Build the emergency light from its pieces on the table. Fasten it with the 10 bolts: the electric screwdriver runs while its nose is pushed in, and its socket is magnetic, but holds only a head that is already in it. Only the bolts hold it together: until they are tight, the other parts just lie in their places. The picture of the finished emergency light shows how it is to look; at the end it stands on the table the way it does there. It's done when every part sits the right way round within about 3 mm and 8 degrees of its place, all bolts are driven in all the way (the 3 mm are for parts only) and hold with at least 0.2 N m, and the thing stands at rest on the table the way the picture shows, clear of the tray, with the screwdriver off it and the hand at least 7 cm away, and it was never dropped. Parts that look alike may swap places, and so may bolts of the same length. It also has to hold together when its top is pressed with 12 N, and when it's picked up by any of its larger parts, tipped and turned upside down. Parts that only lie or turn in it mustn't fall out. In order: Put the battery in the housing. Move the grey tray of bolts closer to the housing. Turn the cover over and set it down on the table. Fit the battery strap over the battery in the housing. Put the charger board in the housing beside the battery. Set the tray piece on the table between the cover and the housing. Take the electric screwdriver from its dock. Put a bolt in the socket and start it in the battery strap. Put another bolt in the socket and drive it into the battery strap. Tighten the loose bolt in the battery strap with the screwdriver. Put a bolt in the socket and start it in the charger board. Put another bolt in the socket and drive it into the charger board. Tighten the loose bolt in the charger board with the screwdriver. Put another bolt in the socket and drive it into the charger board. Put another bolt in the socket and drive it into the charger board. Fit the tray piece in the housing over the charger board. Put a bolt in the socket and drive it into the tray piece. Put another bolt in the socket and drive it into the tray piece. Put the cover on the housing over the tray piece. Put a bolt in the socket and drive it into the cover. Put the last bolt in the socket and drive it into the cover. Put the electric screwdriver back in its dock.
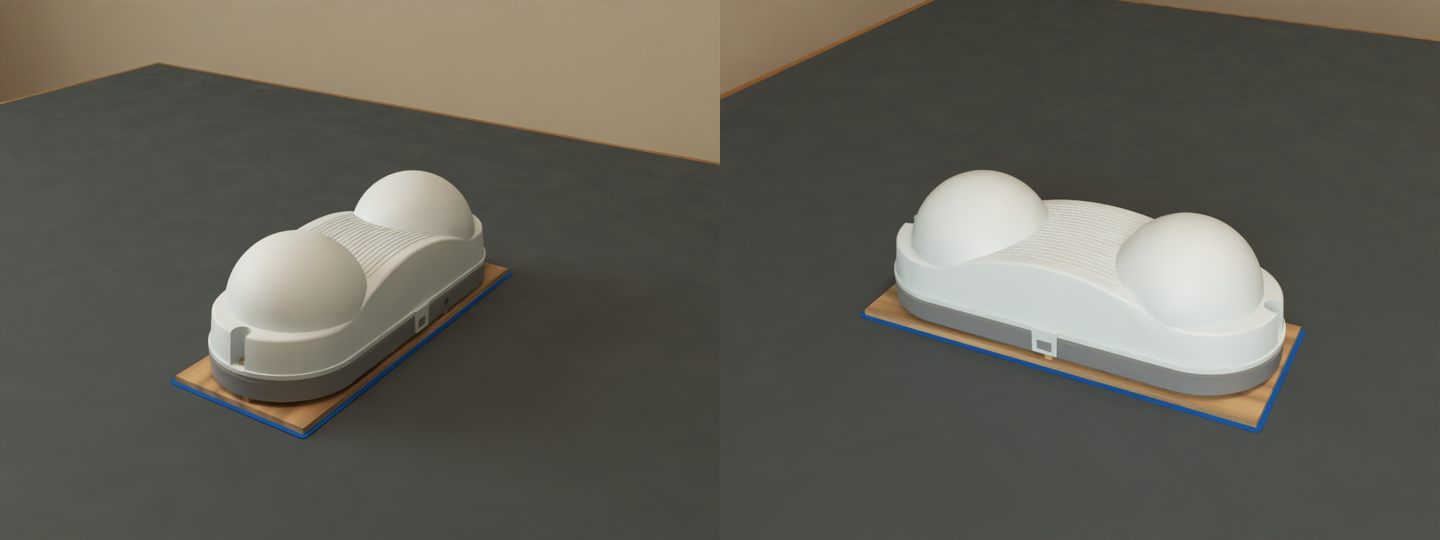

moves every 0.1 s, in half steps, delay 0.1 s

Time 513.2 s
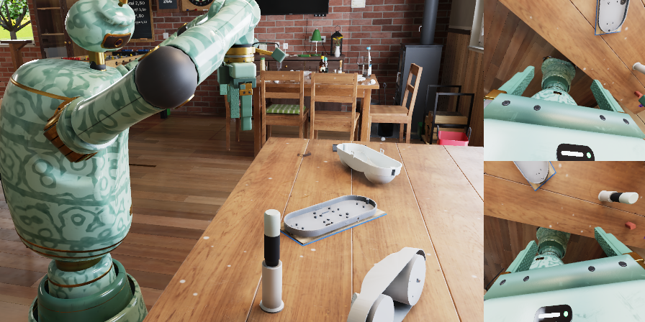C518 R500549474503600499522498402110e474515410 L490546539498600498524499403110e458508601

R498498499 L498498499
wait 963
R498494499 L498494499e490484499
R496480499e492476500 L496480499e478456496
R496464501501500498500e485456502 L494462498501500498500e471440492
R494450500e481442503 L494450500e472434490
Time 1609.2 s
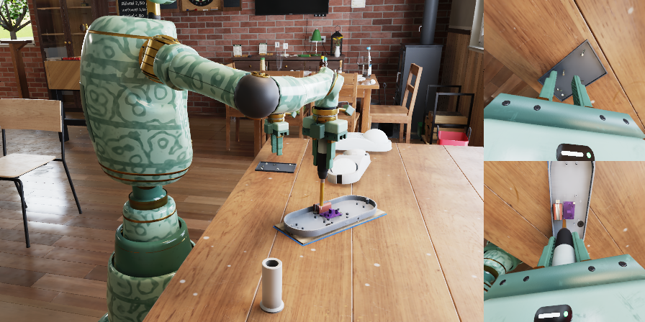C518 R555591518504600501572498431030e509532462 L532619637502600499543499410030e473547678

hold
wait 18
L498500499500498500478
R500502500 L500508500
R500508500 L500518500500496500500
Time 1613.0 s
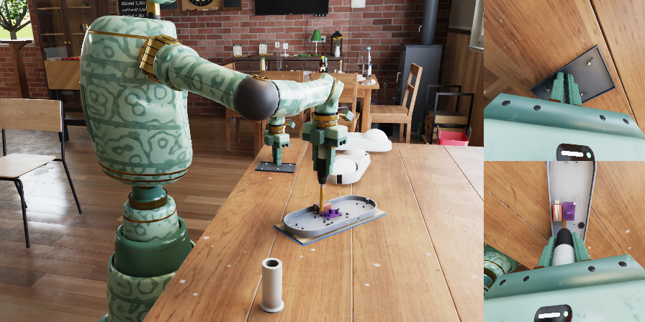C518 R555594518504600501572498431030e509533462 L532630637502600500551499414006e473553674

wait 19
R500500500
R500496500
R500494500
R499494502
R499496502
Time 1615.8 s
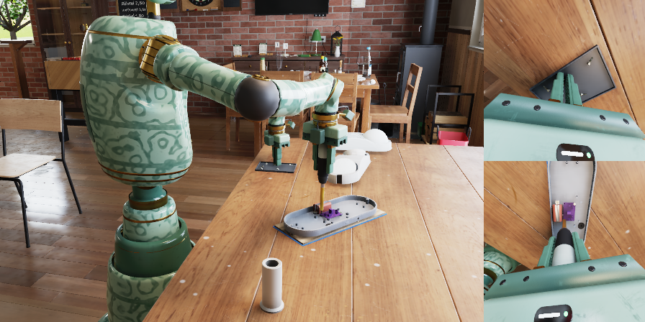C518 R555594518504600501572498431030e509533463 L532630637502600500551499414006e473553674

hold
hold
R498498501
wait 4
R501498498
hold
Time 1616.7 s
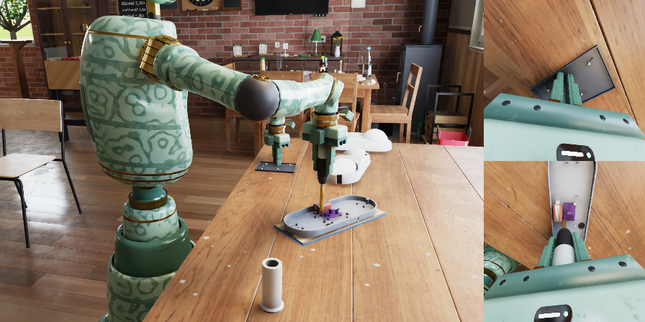C518 R555594518504600501572498431030e509533463 L532630637502600500551499414006e473553674

R500500500
hold
R498500501
hold
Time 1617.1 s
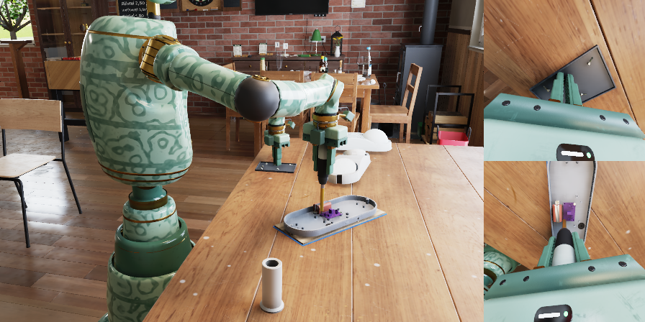C518 R555595518504600501572498431030e509533463 L532630637502600500551499414006e473553674

hold
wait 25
R500498500
R500500500
R498502499 L499500502500500500494
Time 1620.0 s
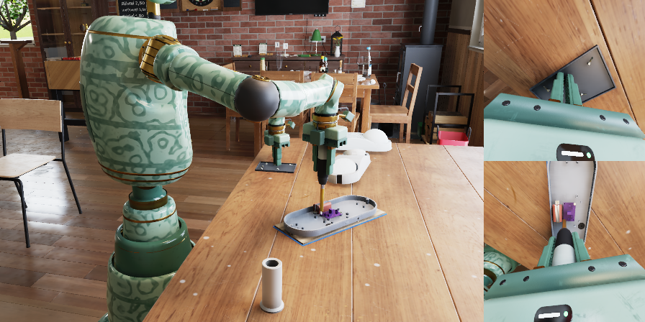C518 R555595518504600501572498431030e509533463 L532630637502600500551499414006e473553674

hold
R498500499 L498500499
R500500500
hold
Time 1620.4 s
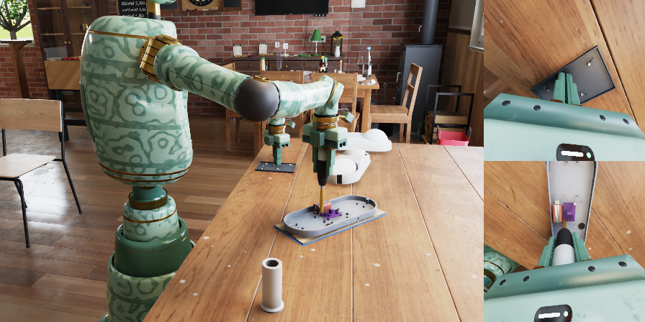C518 R555596518504600501572498431030e508534463 L532630638502600500551499414002e473553674

R500498500
R500498500
R499498502
L500496500
R498498501 L500484500
R496498499 L500474500
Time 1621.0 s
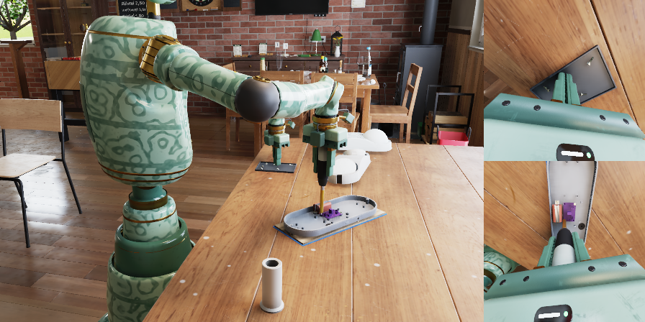C518 R555596518504600501572498431030e509534463 L532629638502600500551499414002e473552675

R497498497500500500500 L500470500
R499498498 L498474501
hold
R501500498 L500496500
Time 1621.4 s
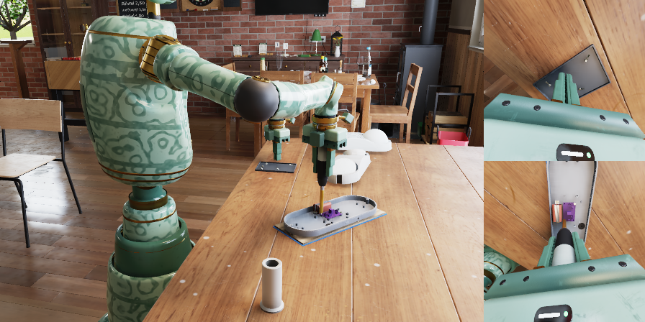C518 R555596518504600501572498431030e508534462 L532624638502600500551499414002e473550676

hold
R500498500
hold
R498500499
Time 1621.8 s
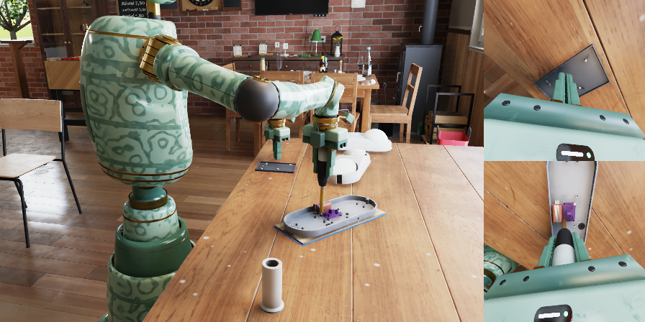C518 R555596518504600501572498431030e508534463 L532624638502600500551499414002e473550676

R498502499
R498506499
R498508499
R498510499
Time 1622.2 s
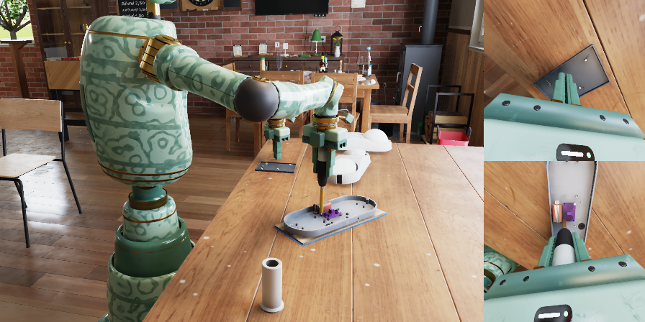C518 R555596518504600501572498431030e509534463 L532624638502600500551499414002e473550676

R500510500
R500510500
hold
R498510499
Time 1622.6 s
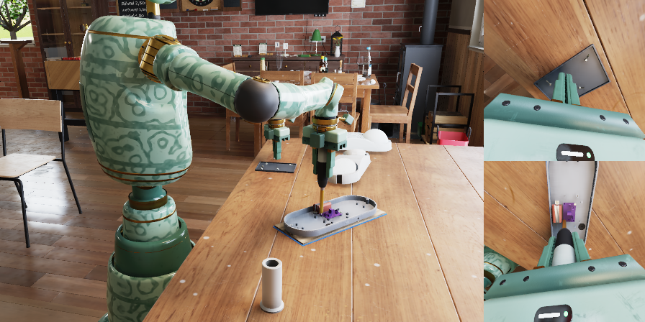C518 R555597518504600501572498431030e509534463 L532624638502600500551499414002e473550676

hold
R499510498
hold
R499512498
